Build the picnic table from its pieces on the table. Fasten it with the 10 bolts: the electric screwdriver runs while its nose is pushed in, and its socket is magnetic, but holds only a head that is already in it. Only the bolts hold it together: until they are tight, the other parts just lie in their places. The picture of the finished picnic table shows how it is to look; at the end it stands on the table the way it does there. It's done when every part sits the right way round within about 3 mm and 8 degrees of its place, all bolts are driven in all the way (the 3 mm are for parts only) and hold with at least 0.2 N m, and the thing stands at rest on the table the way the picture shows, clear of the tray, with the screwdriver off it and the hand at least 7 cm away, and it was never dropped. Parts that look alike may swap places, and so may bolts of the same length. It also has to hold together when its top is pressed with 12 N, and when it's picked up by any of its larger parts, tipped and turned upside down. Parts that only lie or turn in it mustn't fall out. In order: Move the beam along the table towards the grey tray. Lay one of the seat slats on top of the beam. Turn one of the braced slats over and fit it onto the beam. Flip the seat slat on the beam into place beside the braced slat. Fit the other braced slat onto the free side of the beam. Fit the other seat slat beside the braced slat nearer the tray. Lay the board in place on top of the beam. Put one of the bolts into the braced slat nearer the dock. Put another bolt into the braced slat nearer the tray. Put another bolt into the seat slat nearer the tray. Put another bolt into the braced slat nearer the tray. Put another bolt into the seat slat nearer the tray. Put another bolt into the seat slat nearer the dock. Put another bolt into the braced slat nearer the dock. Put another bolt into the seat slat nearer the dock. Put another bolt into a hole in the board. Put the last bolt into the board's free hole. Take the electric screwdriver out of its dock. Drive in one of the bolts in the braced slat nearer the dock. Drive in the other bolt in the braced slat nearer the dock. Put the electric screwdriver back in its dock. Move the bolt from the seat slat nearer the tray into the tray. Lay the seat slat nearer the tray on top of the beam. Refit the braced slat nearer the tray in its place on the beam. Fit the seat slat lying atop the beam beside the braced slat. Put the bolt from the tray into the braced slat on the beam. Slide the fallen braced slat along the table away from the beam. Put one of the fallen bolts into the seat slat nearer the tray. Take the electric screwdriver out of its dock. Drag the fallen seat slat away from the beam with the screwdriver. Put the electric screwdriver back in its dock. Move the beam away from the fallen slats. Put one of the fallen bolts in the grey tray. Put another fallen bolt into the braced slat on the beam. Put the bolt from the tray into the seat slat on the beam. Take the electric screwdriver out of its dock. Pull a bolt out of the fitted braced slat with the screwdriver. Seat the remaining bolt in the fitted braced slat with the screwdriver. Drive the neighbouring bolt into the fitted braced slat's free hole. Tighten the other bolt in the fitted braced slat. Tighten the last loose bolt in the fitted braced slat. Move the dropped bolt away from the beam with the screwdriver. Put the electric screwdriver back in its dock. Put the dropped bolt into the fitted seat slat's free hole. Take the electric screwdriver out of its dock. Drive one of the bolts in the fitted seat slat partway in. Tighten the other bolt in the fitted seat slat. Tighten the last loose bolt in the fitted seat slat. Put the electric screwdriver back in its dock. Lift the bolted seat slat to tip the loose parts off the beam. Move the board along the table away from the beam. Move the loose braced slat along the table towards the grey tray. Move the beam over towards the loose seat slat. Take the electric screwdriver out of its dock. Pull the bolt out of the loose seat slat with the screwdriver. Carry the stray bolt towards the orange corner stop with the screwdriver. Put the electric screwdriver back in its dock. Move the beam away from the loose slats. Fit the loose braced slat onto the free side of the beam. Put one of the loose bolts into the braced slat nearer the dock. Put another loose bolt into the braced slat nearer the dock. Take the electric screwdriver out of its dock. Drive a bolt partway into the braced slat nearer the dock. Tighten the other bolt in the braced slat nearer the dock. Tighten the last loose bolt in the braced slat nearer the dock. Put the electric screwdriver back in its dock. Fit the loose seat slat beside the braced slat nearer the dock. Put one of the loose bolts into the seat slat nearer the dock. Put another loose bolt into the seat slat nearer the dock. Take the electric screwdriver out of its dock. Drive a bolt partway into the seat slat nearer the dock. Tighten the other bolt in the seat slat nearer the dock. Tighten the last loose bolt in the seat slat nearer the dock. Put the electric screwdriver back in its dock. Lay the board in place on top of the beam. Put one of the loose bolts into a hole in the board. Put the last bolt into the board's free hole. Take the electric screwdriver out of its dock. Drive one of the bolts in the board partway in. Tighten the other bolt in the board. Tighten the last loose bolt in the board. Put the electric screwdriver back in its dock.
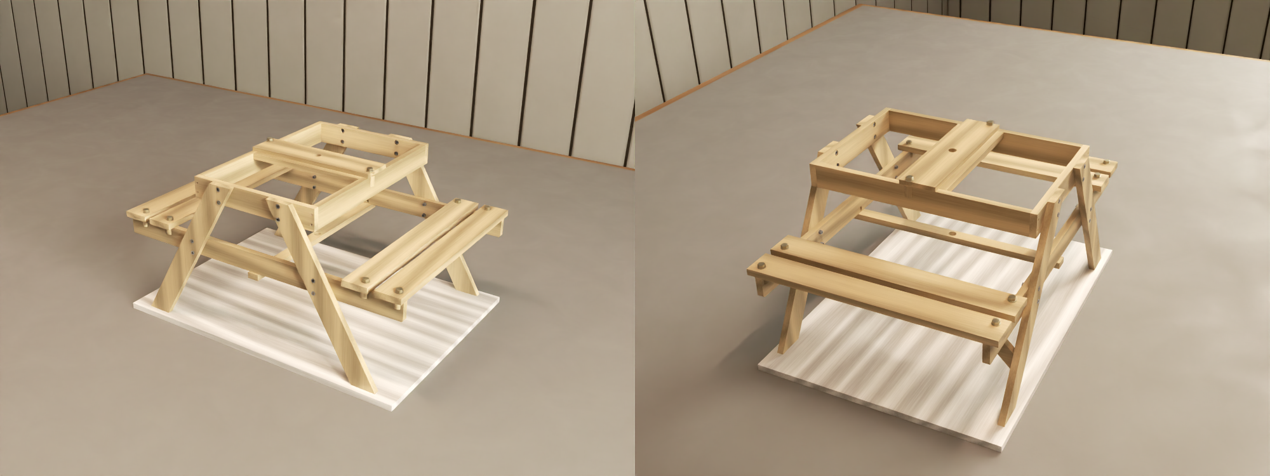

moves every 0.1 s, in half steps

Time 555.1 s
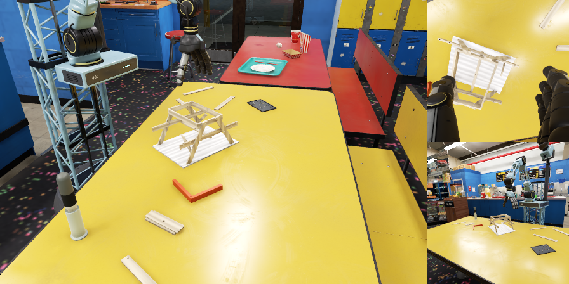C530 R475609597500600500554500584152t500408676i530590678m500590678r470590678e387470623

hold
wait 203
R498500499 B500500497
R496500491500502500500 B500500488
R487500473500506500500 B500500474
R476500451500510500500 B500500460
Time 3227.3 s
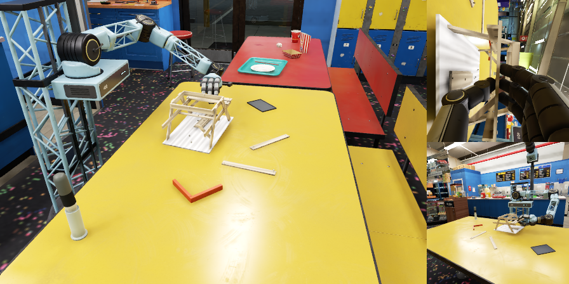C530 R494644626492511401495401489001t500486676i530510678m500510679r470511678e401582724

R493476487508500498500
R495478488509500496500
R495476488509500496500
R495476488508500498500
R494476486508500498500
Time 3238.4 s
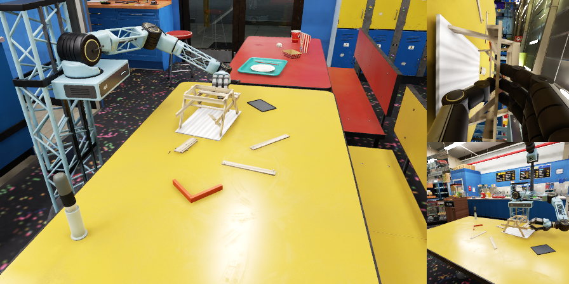C530 R506649656491505401498400495001t500486676i530510678m500510679r470511677e409592720

hold
hold
hold
hold
hold
hold
Rm500494498
hold
hold
hold
hold
Ri500494497
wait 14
Rm500493497
hold
hold
Ri500494498
hold
hold
R500500500
R499504502497500501500
R501508503
R501508503497500501500
R502506501496500503500
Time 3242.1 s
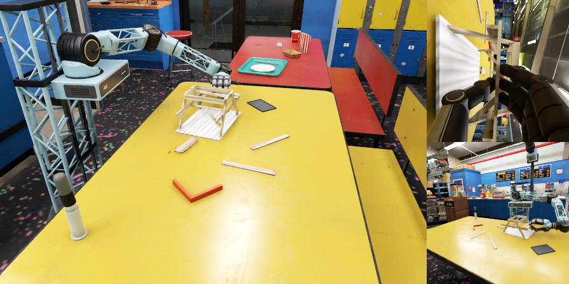C530 R507651656491503400498400497001t500486676i530510678m500510679r470511677e410594720

R502506501r500497499
R502506501497500501500
R500506500
R500506500
R500504500499500502500
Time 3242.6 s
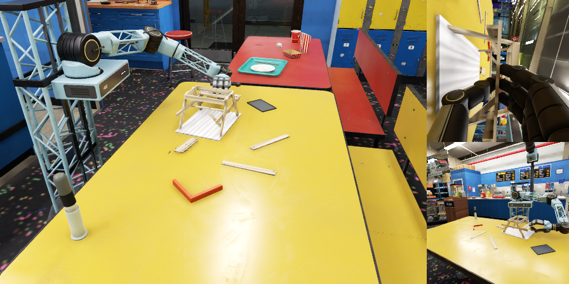C530 R507652657491501400499400499001t500486676i530510678m500510679r470511678e411597719

R500504500
R500504500497500501500
R500502500
hold
Rt500512495
hold
hold
Ri500493497
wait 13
Rt500506497i500496498m500496498r500498499
Rt500501500i500499500m500499500r500499500
Rt500499500i500501500m500501500r500501500
hold
Rt500499500i500501500m500501500r500501500
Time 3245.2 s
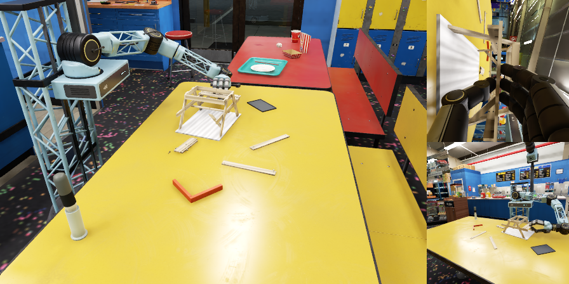C530 R507653657491500400500400501005t500485676i530513679m500513679r470513678e411599718

R500500500t500499500i500501500r500501500
Rt500495500i500504500m500504500r500505500
Rt500492499i500508499m500510499r500508500
Rt500491499i500509499m500510499r500510500
Rm500507499r500506500
hold
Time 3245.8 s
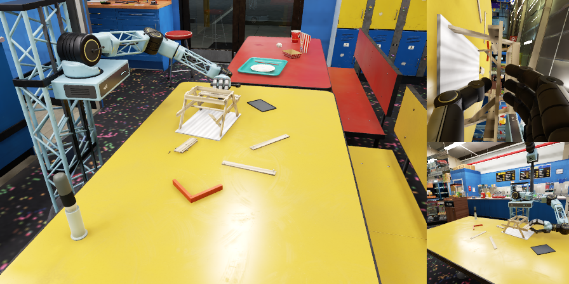C530 R507653657491500400500400500023t500476676i530522678m500522678r470522678e411599718

hold
R499500502
R500500504
R502500513
R503498524
R503496533
